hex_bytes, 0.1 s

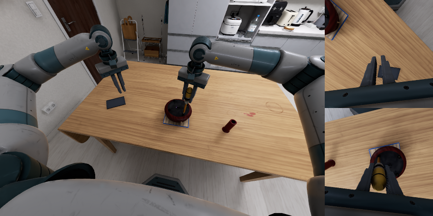R 137 431 410, 0 100 1, -85 0 53, 29. L -228 411 461, 0 100 0, -79 0 -62, 13. Base. Camera 1439, 0 78 63, 100 0 0

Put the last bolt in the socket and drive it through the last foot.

8037FC817800800800D91800800800800800800E4F800800800
